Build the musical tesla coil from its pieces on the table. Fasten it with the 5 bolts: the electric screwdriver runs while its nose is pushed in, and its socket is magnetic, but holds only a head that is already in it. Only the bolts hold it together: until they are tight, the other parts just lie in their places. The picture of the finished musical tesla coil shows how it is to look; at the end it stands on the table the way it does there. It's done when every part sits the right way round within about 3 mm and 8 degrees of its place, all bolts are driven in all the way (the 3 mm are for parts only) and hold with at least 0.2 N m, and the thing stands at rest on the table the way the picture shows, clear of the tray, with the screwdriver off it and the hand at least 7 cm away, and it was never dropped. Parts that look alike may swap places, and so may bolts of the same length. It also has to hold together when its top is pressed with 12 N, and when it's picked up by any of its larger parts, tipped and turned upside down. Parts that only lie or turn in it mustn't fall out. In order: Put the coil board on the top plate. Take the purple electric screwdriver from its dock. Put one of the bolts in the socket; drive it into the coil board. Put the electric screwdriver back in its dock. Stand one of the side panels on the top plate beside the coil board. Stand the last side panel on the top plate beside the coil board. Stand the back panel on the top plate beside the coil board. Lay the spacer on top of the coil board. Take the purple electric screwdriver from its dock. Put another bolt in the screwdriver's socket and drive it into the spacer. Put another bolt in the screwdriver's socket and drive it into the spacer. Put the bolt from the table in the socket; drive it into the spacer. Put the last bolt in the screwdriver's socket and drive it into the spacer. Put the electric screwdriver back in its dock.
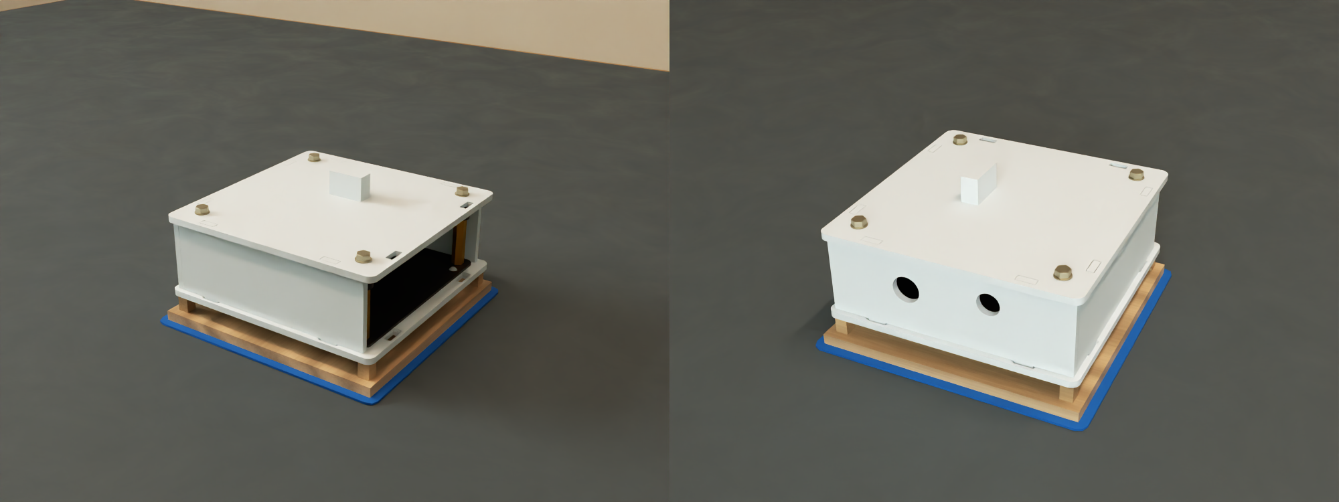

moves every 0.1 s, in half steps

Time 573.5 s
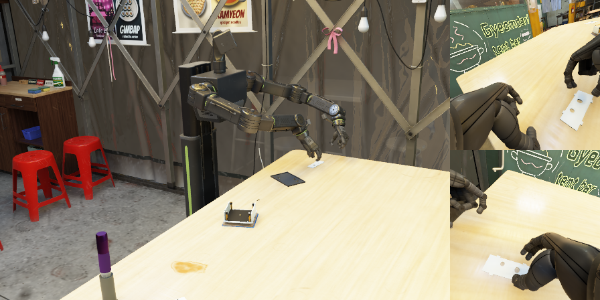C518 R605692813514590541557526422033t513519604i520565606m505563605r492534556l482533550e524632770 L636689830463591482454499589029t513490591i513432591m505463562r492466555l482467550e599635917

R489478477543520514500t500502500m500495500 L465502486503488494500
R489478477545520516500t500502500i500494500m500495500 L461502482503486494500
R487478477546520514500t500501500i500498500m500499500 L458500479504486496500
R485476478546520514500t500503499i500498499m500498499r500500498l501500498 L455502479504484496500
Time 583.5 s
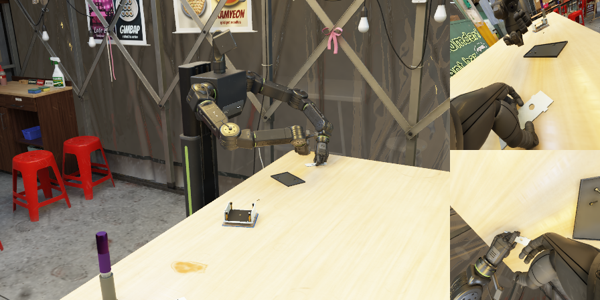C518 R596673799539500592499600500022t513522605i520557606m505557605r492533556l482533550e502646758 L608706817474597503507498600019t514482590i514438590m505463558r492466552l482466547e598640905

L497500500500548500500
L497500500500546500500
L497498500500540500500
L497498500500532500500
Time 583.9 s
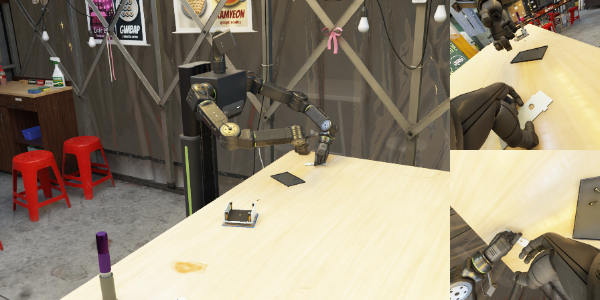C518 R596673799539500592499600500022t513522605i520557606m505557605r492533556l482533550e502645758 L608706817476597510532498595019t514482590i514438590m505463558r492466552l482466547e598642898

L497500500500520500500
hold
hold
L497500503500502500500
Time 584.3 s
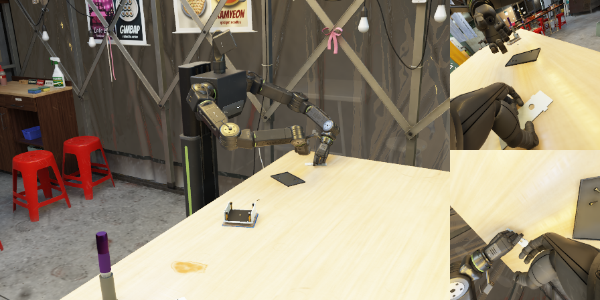C518 R596673799539500592499600500022t513522605i520557606m505557605r492533556l482533550e502645758 L608706817477597512540499592019t514482590i514438590m505463558r492466552l482466547e597642895

hold
hold
Le469560496
L499498501
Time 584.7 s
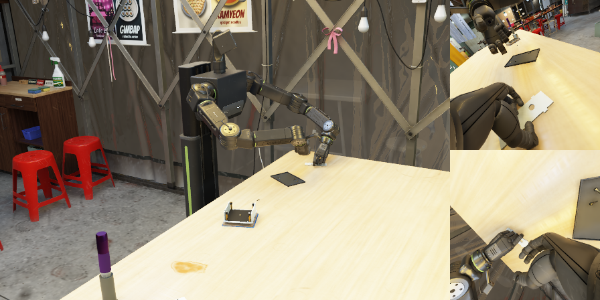C518 R596673799539500592499600500022t513522605i520557606m505557605r492533556l482533550e502645758 L608706817476596511541499591018t514482590i514438591m505463558r492466552l482466547e596644895

R497498503 L500496503
R498500504 L501490504
R501502507 L499480501
R501506510 L497468500t500499500i500501500
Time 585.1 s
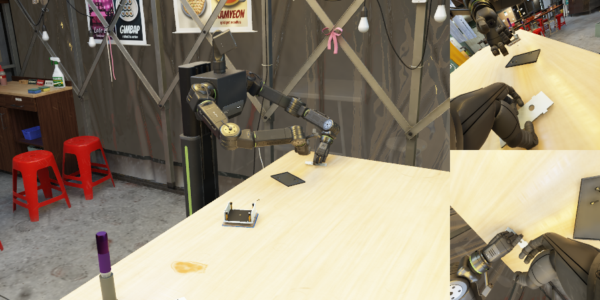C518 R596673799539500592499600500022t513522605i520557606m505557605r492533556l482533550e503646758 L608705817476596512540499592018t514482590i514438591m505463558r492466552l482466547e594649896

R504510513 L499456501499498499500
R504514516 L499446501500496500500
R506516519 L500438503500496500500t500498500i500502500e516468515
R506518521 L499434501500494500500
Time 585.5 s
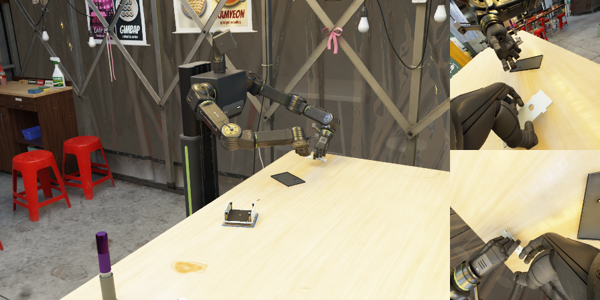C518 R597675802538500592500600500022t513522605i520557606m505557605r492533556l482533550e504647759 L608696817477597511538499592018t513481591i514439591m505463558r492466552l482466547e595646898

R506520521 L500434503500494500500e519460515
R504520521 L499434501500494500500
R502516517 L499436501500494500500
R502512514 L496442501
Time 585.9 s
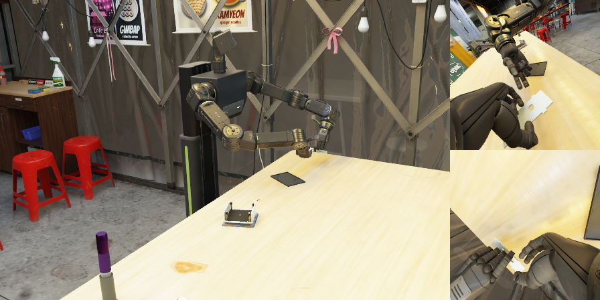C518 R598678805539500592499600500022t513522605i520557606m505557605r492533556l482533550e505648761 L608687817477597510536499593018t513481591i514439591m505463558r492466552l482466547e598640901

R501508510 L496454501500496500500
R501506507 L496468501e507480502
L497482500
hold
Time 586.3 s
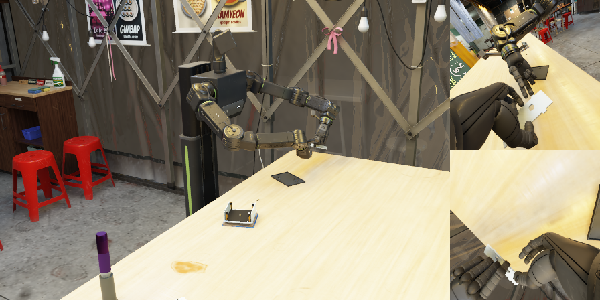C518 R599680806538500592499600500022t513522605i520557606m505557605r492533556l482533550e506648762 L608681817477597510534499594018t513481591i514439591m505463558r492466552l482466547e599637902

hold
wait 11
R494498500501500501500 L494498500
R489498500503502503500 L489498500500502500500
R479498498504502507500 L479498498500506500500
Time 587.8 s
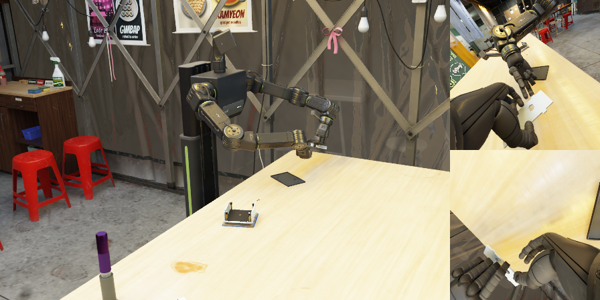C518 R598680806539500592499600500022t513522605i520557606m505557605r492533556l482533550e505649762 L608681817476597510534499594018t513481591i514439591m505463558r492466552l482466547e599637902

R468498495505502509500 L469498493500510500500
R459500494507502513500 L461498493500512500500
R453502494508504514500 L456498491500514500500
R453502494509504516500 L455498493500514500500
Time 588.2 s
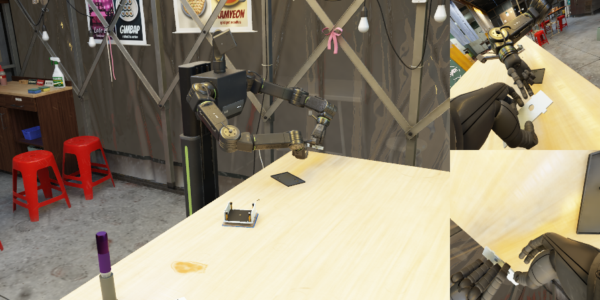C518 R593680805540500591493600504022t513522605i520557606m505557605r492533556l482533550e501649759 L603681816477597511540499592018t513481591i514439591m505463558r492466552l482466547e599637902

R456502494508504514500 L456500494500514500500e502496490
R465500495507502513500 L465500495500512500500
R473500495505502509500 L475500496e507486493
L483498497
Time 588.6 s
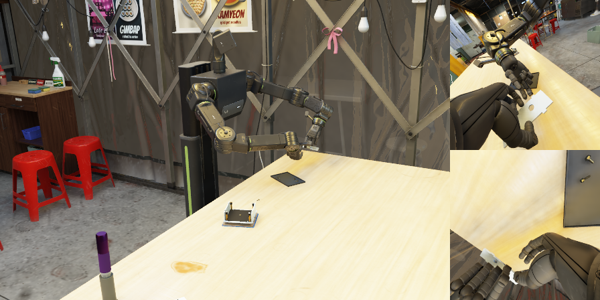C518 R587680804542499591486599508022t513522605i520557606m505557605r492533556l482533550e496649757 L597681815478597513546498589018t513481591i514439591m505463558r492466552l482466547e600637901

hold
R496498501
hold
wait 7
R501498507
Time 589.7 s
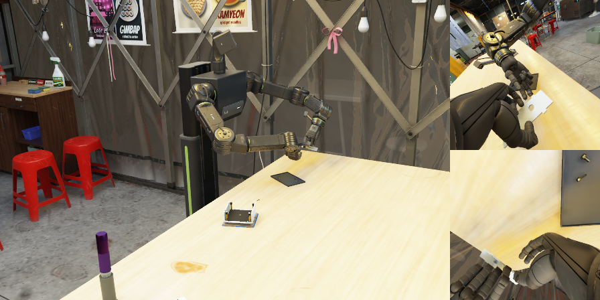C518 R587680804543498590485598509022t513522605i520557606m505557605r492533556l482533550e496650757 L596681815478597513546499589018t513481591i514439591m505463558r492466552l482466547e600636901

R504496513
R508496523500498500500
R512496530
R514498533
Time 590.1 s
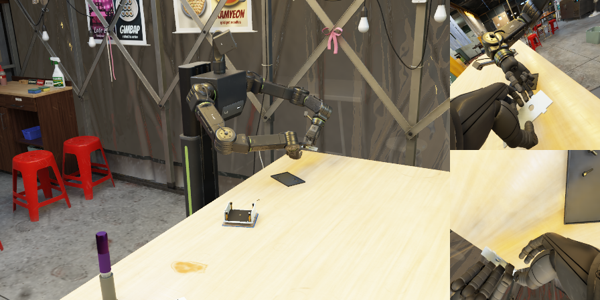C518 R588680807542498591485598509022t513522605i520557606m505557605r492533556l482533550e497650758 L596681815478597513546499589018t513481591i514439591m505463558r492466552l482466547e600636901

R514498536
R513498534 Lt501498499
R510496531
R506496524
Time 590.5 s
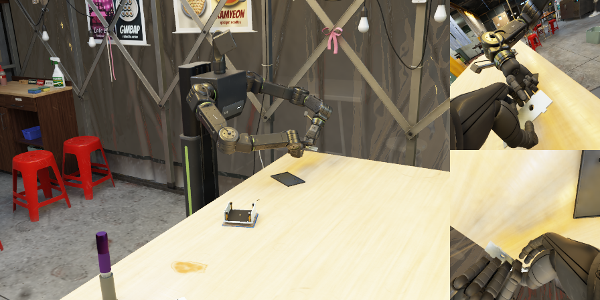C518 R590680812542498591485598509022t513522605i520557606m505557605r492533556l482533550e500651760 L596681815478597513546499589018t514481591i514439591m505463558r492466552l482466547e600636901

R505496517
hold
hold
hold
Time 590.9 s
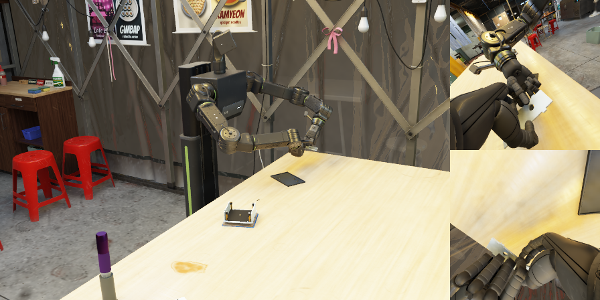C518 R591679814542498591485598509022t513522605i520557606m505557605r492533556l482533550e501651760 L596681815478597513546499589018t514481590i514439591m505463558r492466552l482466547e600636901

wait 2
Rt500499500 L499500501500502500500
Lt499498499
hold
L497498500
Rt500503500i500495500m500497500 Lt500498500
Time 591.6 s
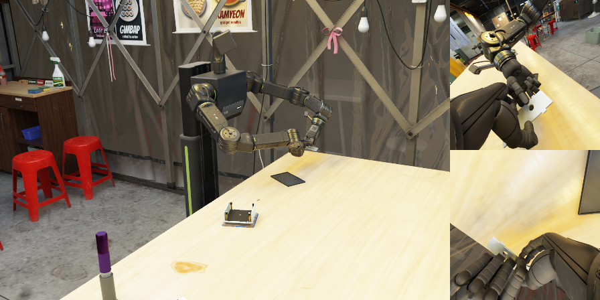C518 R591679814542498591485598509022t512522605i520557606m505557605r492533556l482533550e501651760 L596681815478597513547499588018t513481590i514439591m505463558r492466552l482466547e600636901

Rt500505500i500494500m500495500
Rt500505500i500494500
Rt500505500i500493500m500495500 Li500502499
Rt500505500i500494500m500495500
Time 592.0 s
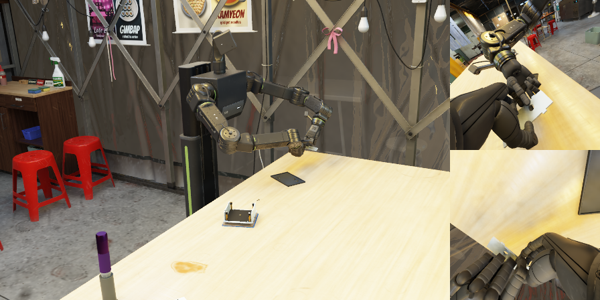C518 R591679814542498591485598509012t512526605i520550606m505552605r492533556l482533550e501651760 L596681815478597513547499588018t513481591i514439591m505463558r492466552l482466547e600636901

Rt500505500i500493499m500495500
Rt501505500i500493499m500495500
Rt501505500m500495500
Rt501501500i499499500m500495500
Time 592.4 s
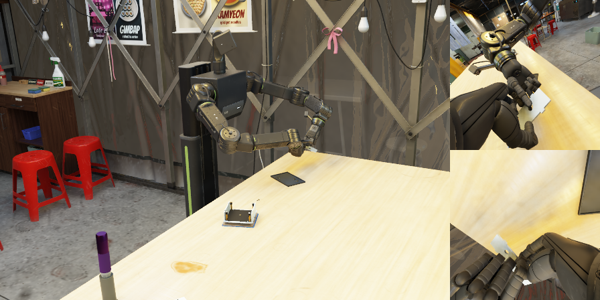C518 R591680814542499591485598509002t512530605i521545606m505546605r492533556l482533550e501651760 L596681815478597513547499588018t513482591i514439591m505463558r492466552l482466547e600636900

Rt501504498i498497498m500499499r500500499
Rt501506498i498496498m500500499r500500498l501501498 Li500502500
Rt501507498i499495499m500499499r500500497
Rm500498499
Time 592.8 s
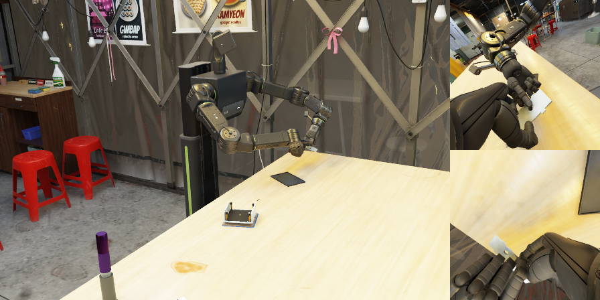C518 R591680814542498591485598509000t512532604i520545606m505544605r492534554l482533549e501651760 L596681815478597513547499588017t513481591i514439591m505463558r492466552l482466547e600636900

Ri499494498r500500497l500500498
Rt500505499l500500498
Ri499495498
Rr500501499
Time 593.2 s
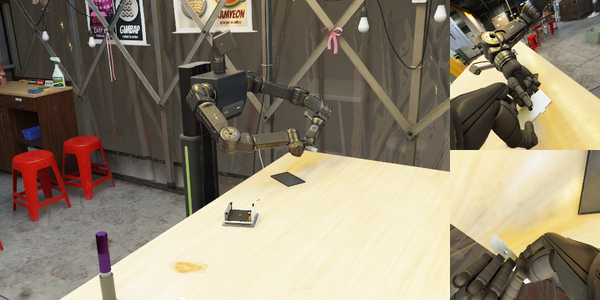C518 R591680814542499591485598509000t512532605i521545606m505544605r492534551l482534546e501651760 L596681815478597513547499588018t513481591i514439591m505463558r492466552l482466547e600636901

Rl500500499
Lt500499500i500501500
Rr499501499 Lt500501500i500499500
Lt500502500i500498500
Ri498494498 Lt500503500i500497500
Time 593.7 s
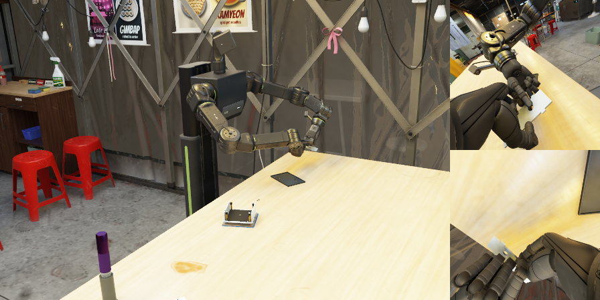C518 R591679814542498591485598509000t512532605i521544606m505544605r491535550l482534545e501651760 L596681815478597513547499588019t513483591i514438591m505463558r492466552l482466547e600636900

Lt500503500i500497500
Ri499495498 Lt499505500i499494500m500500501r500500501
Rt501506498i499496499 Lt499506500i499493500m500500503r500500502l500500501
Ri499497499 Li499493500
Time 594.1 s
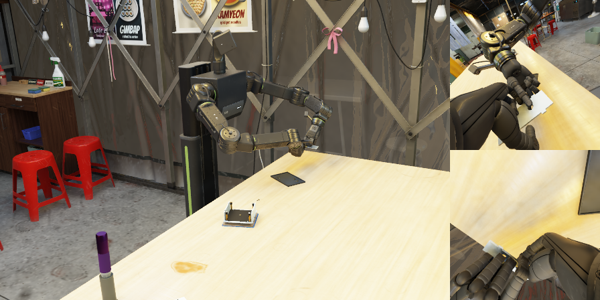C518 R591679814542498591485598509000t511532605i520543606m505544605r491535550l482534545e501651760 L596681815478597513547499588028t512488591i513432591m505463560r492466553l482466548e600636901

Lt500503500i499494500m500500503r500500502l500500501
Lm500500502l500500501
Rt502507498i500499499
Li500499500r500500501
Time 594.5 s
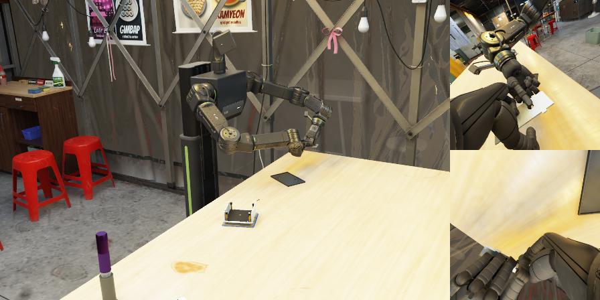C518 R591679814542498591485598509000t511531605i520541605m505544605r491535550l482534545e501651760 L596681815478597513547499588031t513490591i512428591m505463562r492466554l482466549e600636901

Ri500501500 Li500501500l500500501
Rt503507498
Li500501500l501501501
Li500501500
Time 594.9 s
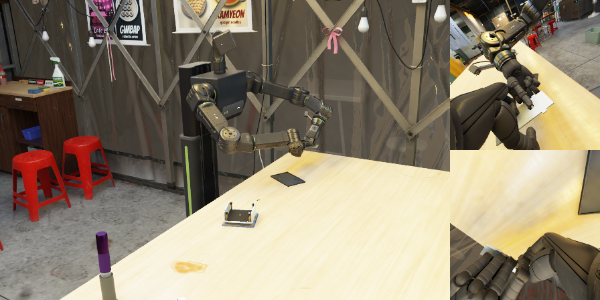C518 R591679814542498591485598509000t511531605i519541605m505544605r491535550l482534545e501651760 L596681815478597513547499588031t513490591i513429591m505463562r492466555l482467550e600636901

hold
Li500501500
hold
Li500501500
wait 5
R496498498 L497498503
R495500494 L497496503
R491500487 L496494501i500501499
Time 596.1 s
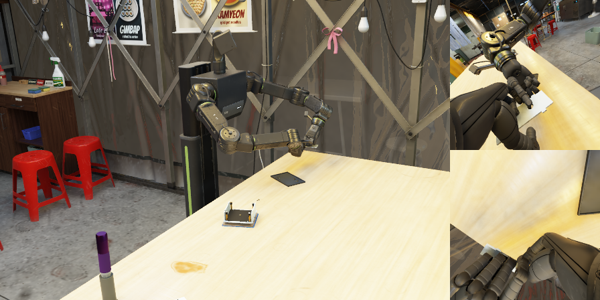C518 R591679814542498591485598509000t511531605i519541605m505544605r491535550l482534545e501651760 L596681815478597513547499588030t513490591i513431591m505463562r492466555l482467550e600636901

R488500478 L497492500
R485498475500502503500 L497488500
R487498474501504507500 L499484499
R489496477501508516500 L499480501i500501500
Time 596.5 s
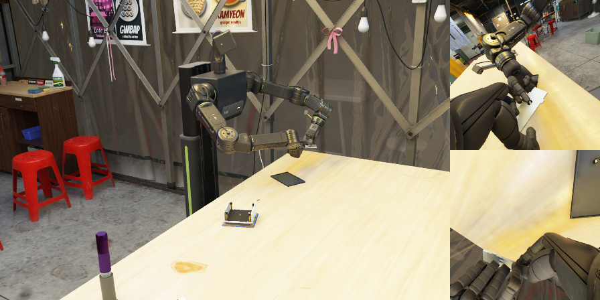C518 R589680810543499590483598509000t512531605i520542605m505544605r491535550l482534545e499650759 L596679815478597513547499588030t513490591i513431591m505463562r492466555l482467550e600635901

R489494480503514524500 L499476501
R492494486503520533500 L499474501
R493494487504522537500t501507498 L499470499i500500501
R493494487504524540500 L500470500e504480496
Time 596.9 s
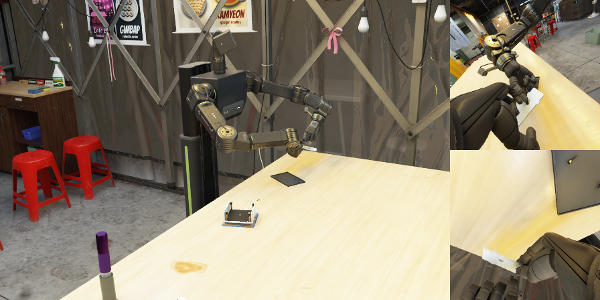C518 R588679807552506585467593514000t512531605i520542605m505544605r491535550l482534545e498648757 L596675815478597513547499588030t513490591i513431591m505463562r492466555l482467550e601634901

R493494487504526540500 L500470500
R491496487503528541500 L500472500500498500500e507474499
R491498487503528541500 L497474500
R491498487503528541500 L497478500499496499500
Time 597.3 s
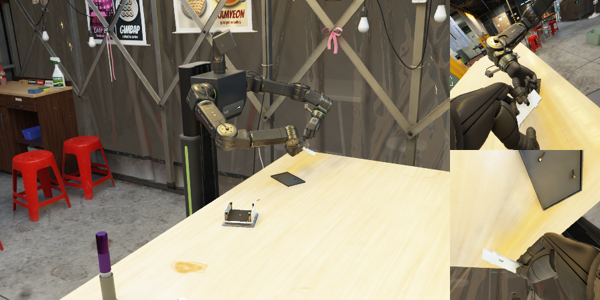C518 R588679804562517577450584522000t512531605i520542605m505544605r491535550l482534545e498645755 L596671815478597513546499589030t513490591i513431592m505463562r492466555l482467550e602630901

R489496485503528541500 L496480498499496499500
R489498485503528541500 L493486498500494497500
R488498484502528540500 L492488497500490497500e503488503
R486498483502530540500 L490494495499488496500
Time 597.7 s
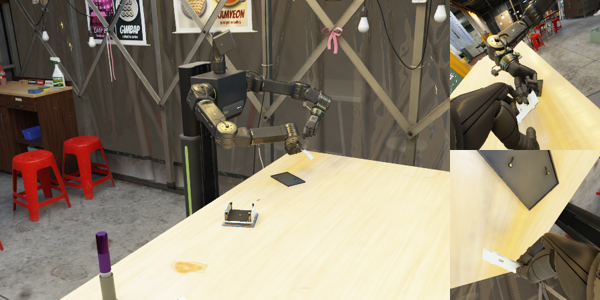C518 R587679802567528568438572531000t512531605i520542605m505544605r491535550l482534545e498642754 L596669814479597512543498590030t513490591i513431592m505463562r492466555l482467550e602628902

R485498481502530540500 L489498494499488496500
R485498481502532540500 L486502494499486496500
R485498481502532537500 L483504494500484494500
R484496482502532537500 L483506494499482493500
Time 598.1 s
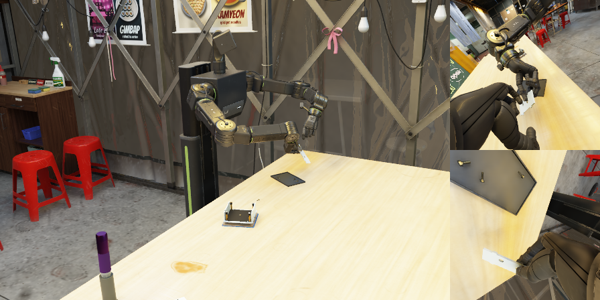C518 R584680798571544555430556545000t512531605i519542605m505544605r491535550l482534545e498640752 L594669813481598510535497594030t513490591i513431592m505463562r492466555l482467550e602628903

R484496482500532538500 L483506491499482493500
R481496482500532538500 L483508491499482493500
R479496481502532537500 L483508491499482493500
R478496479502534537500 L483508491499482493500
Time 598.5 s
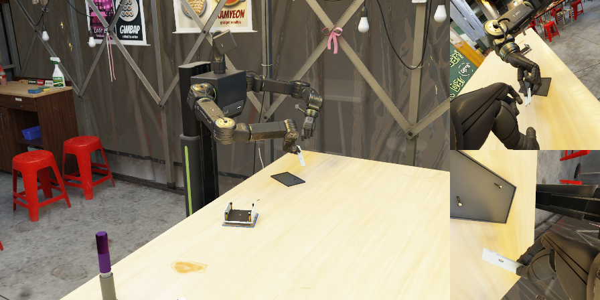C518 R582680794569558543429541558000t512531605i519542605m505544605r491535550l482534545e497637751 L591671811484598508526497597030t513490591i513431592m505463562r492466555l482467550e602627904

R478498479502534537500 L482508492497482494500
R478496479500534535500 L482508492497482494500
R479496481500534535500 L480508491497482494500
R478496482500534535500 L482508492499482493500
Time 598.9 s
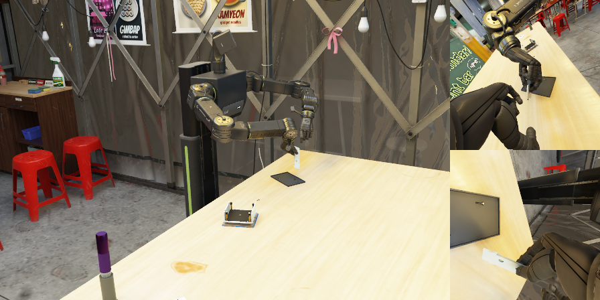C518 R578680791563571531435527571000t512531605i519542605m505544605r491535550l482534545e495634749 L589672810486599505516497599030t513490591i513431592m505463562r492466555l482467550e602627905

R478496482500536535500 L482508492499482493500
R477494481500536535500 L482508492499482493500
R477492481500536535500 L483508491499482493500
R475492482502536534500 L483508491500482494500
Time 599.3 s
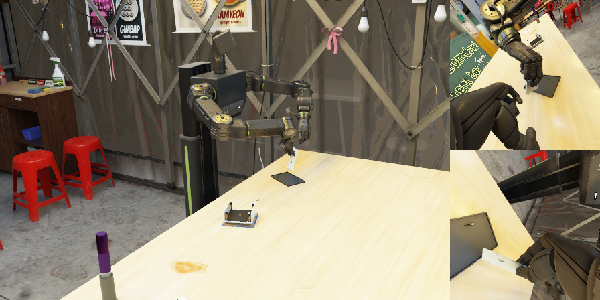C518 R574680787553583519446515583000t512531605i519542605m505544605r491535550l482534545e494632748 L587674808490599504505497600030t513490591i513431592m505463562r492466555l482467550e602628904

R476492484500536533500t501507498 L483506491499482496500
R476490484500538533500 L483506491499482493500
R475490482500538533500 L482506492499482493500
R474490484500538533500e492478491 L483508494499482493500
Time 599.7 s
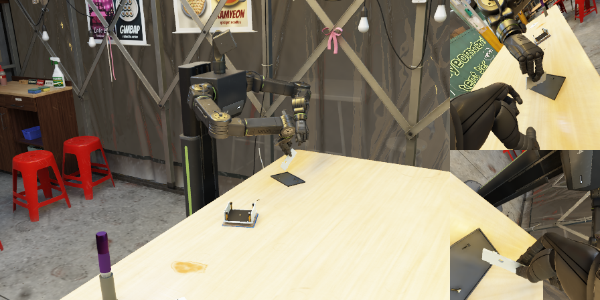C518 R570679784540591510463506593000t512531605i519542605m505544605r491535550l482534545e492629746 L584675807493600502495497600030t513490591i513431592m505463562r492466555l482467550e602628903

R474490484500538533500 L483508494499482493500
R475490485500538533500 L485510492499482493500
R475490485500538533500 L483508491497482494500
R475490485502538531500 L483508491497482494500
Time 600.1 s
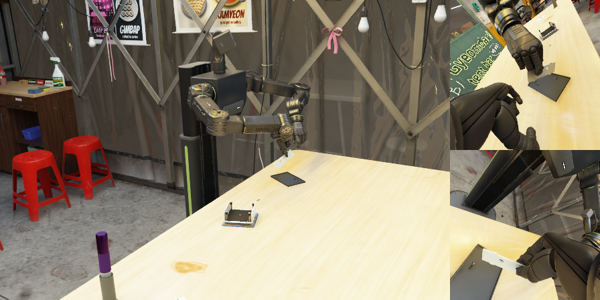C518 R566677781525597504483501598000t512531605i519542605m505544605r491535550l482534545e490626745 L582676805496600501485498599030t513490591i513431592m505463562r492466555l482467550e602630901

R474490484502538531500 L485506492497484494500
R475488485502538531500 L485506495500486494500
R476488486502538531500 L486504494499488496500
R476488486500538530500 L487504495499490496500
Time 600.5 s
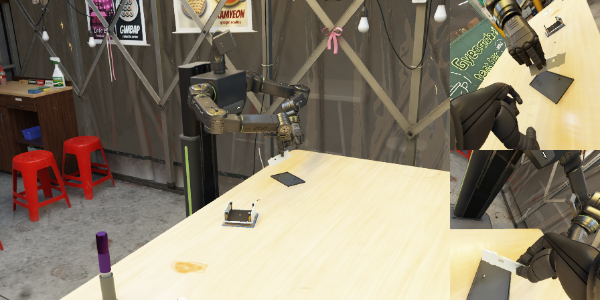C518 R562676779509600501504499600000t512531605i519542605m505544605r491535550l482534545e488624744 L580677804499600500478500597030t513490591i513431592m505463562r492466555l482467550e601632899

R478488488502536528500 L490502495499492496500
R482490489502530523500 L493502498500494497500
R486494494502522517500
R492496497500514511500 L497500500499496499500
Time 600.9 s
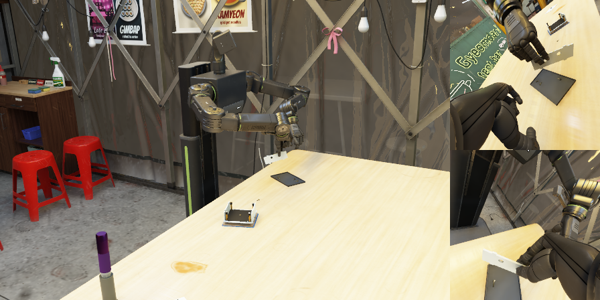C518 R559675777497600502520499598000t512531605i519542605m505544605r491535550l482534545e486622743 L579678804500600500474500597030t513490591i513431592m505463562r492466555l482467550e601633897

hold
hold
L499500501500500500500
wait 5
Rt500507498
